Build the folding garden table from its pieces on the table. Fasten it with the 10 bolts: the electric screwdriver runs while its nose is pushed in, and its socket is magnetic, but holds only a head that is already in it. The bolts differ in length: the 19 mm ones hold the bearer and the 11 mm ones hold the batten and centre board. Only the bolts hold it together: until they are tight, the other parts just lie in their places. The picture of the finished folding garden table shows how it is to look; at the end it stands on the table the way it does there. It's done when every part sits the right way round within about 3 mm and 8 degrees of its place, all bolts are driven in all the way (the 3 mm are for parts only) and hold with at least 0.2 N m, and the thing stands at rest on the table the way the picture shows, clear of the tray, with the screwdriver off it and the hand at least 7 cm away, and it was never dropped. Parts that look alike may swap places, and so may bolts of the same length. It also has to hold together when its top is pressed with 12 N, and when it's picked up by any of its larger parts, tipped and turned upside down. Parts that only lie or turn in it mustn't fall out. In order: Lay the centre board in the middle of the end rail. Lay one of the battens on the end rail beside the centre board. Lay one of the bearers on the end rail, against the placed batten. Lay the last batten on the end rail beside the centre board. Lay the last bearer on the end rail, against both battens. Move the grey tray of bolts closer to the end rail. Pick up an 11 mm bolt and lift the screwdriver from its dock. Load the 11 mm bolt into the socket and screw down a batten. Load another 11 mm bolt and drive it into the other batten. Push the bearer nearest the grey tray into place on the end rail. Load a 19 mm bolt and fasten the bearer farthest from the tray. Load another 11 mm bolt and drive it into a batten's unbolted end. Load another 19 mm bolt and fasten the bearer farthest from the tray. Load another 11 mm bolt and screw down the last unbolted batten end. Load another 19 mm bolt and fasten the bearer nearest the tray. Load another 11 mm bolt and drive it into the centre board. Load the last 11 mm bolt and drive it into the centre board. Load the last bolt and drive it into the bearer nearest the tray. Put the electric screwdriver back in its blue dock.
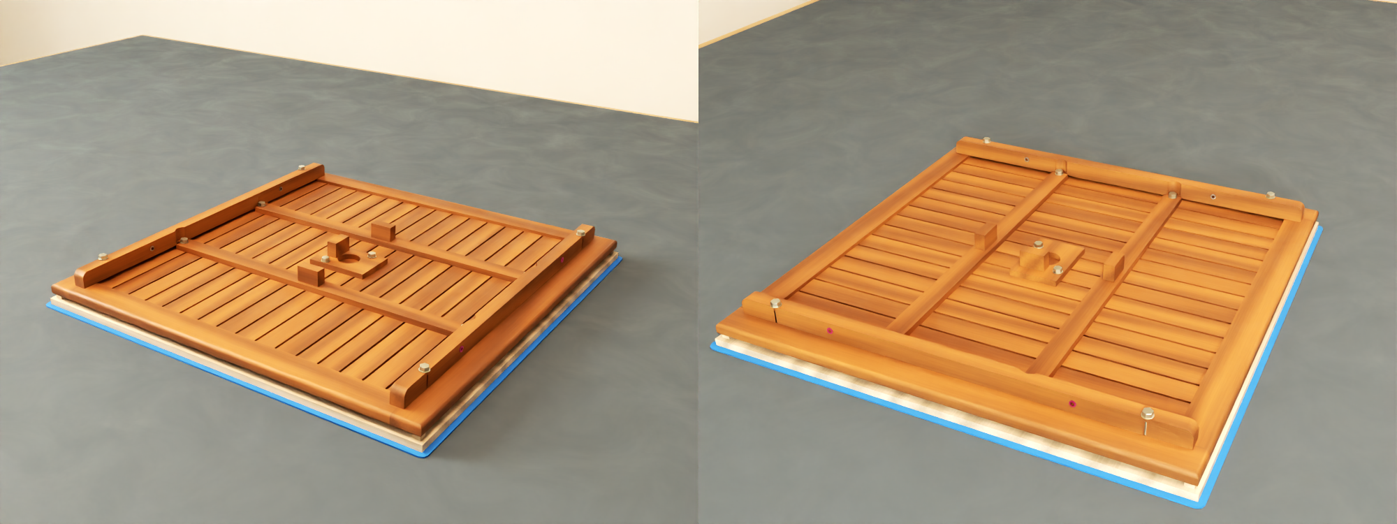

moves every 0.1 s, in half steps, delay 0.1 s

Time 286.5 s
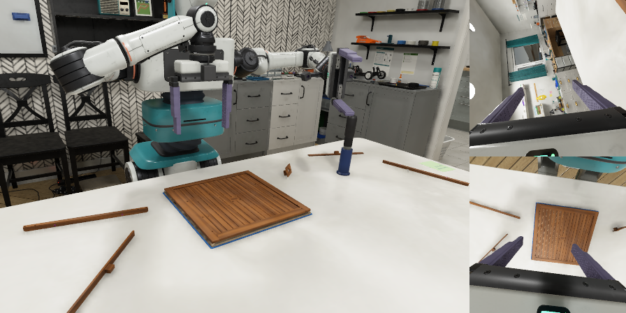C521 R478558453501600501585499553128e417519424 L578523456497504400516599503128e577519600

L377466514462550416500e509516482
Re500500500 L370496526464550417500e511514478
L372526539468552420500e511514478
L382548549471554421500e511510477
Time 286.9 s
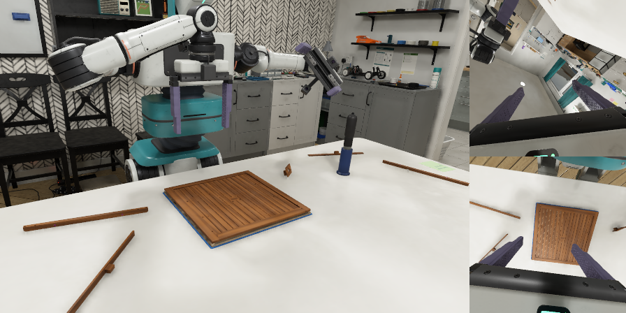C521 R478558453501600501585499553128e417518424 L548513459457489410564566461128e579523596

L395570558475556421500
L414588564479556423500e511500474
L438604568485554427500
L461610569489552429500e511494477
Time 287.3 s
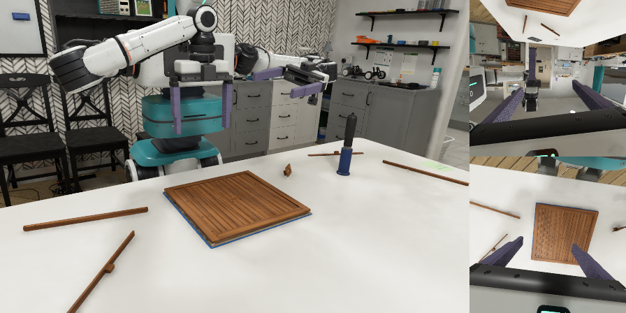C521 R479558453501600501585499553128e417518424 L522528472423510437564512424128e581525591

L485614568490552433500
L510606567494550436500e510490475
L528602564499546437500
L544592560501544441500e509484478
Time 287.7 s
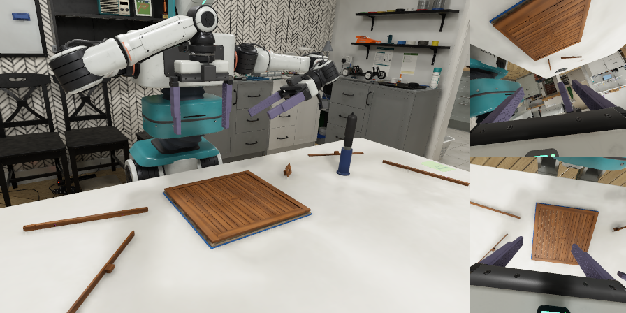C521 R479558453501600501585499553128e417519424 L517554489419548467527480406128e583523586

L556584557505540448500
L564568550507536452500e506486481
L567556547509532455500
L569544539509528460500e503484485
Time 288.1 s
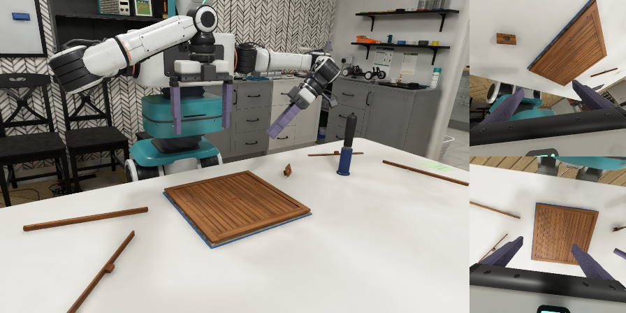C521 R479558453501600501585499553128e417518424 L529574503438578491487479403128e584521582

Re500504500 L567534535510524463500
L561524532510520468500e503486487
L553516525509516473500
L544510520507514478500
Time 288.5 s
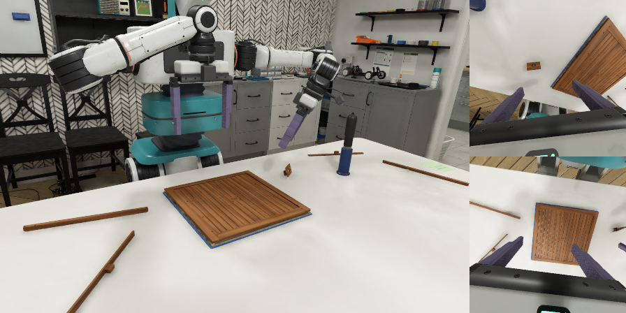C521 R478558453501600501585499553128e417518424 L544583511462592506465492407128e585518580

L535508516505510484500
L524502508503506489500e501492497
Re503506501 L512500505
L504502503501502497500
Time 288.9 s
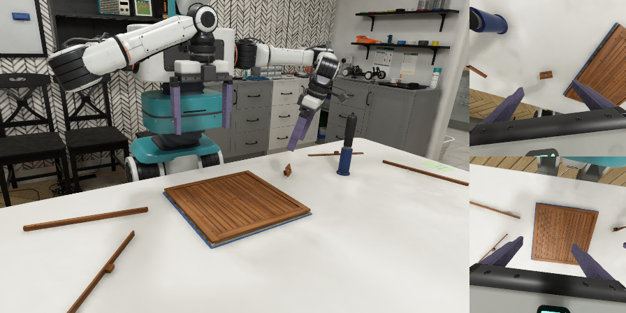C521 R479558453501600501585499553128e417518424 L552585515474596512457500410128e585517579

hold
L499498498
hold
hold
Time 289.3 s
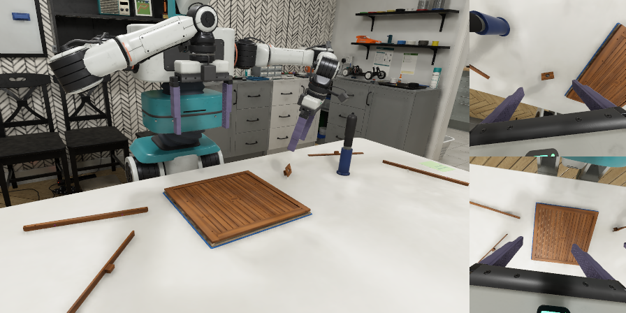C521 R478558453501600501585499553128e417519424 L553585515476596513456501410128e585517578

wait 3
L500502500500500500460
L500512500500500500460
L498526501500500500460
L499538498500500500460
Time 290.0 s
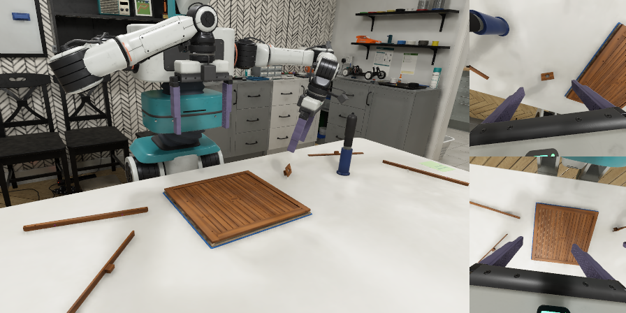C521 R478558453501600501585499553128e417519424 L553587515476596513456501410113e585517578

L502546499500500500475
L502542499
L500534500
L498520501
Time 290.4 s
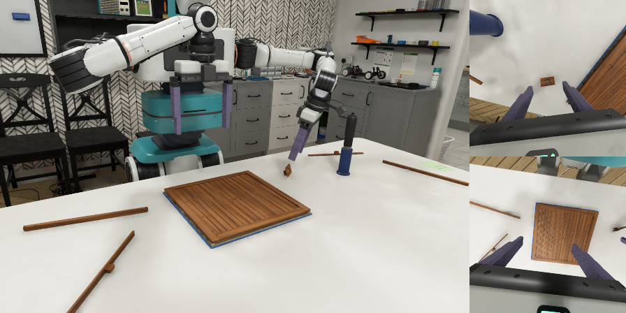C521 R479558453501600501585499553128e417519424 L553596515476596513456501410078e585519577

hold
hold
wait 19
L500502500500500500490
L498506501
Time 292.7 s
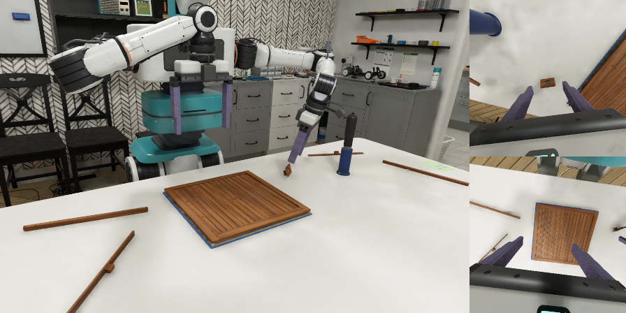C521 R478558453501600501585499553128e417519424 L552597515476596513456501410078e585520577

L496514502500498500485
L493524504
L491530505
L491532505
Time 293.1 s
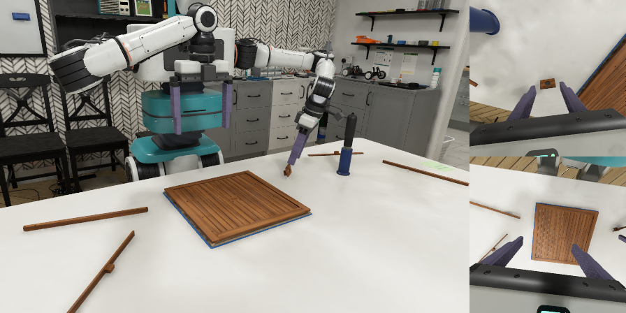C521 R478558453501600501585499553128e417519424 L552600516476596513457501410063e585521577

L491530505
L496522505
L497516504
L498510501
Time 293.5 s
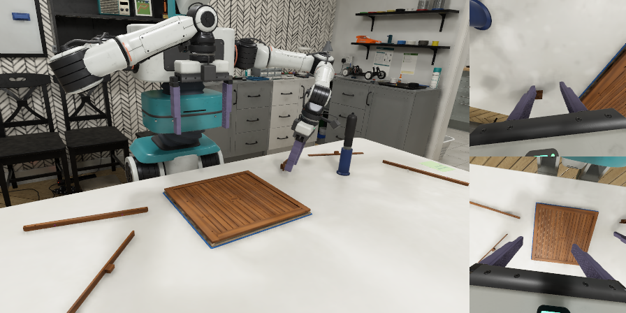C521 R478558453501600501585499553128e417519424 L550607517476596513457501410063e585523577

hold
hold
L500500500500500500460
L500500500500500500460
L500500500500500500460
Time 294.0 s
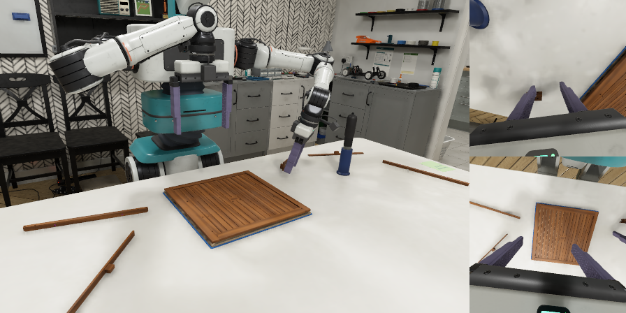C521 R478558453501600501585499553128e417519424 L550608517476596513457501410063e585523577

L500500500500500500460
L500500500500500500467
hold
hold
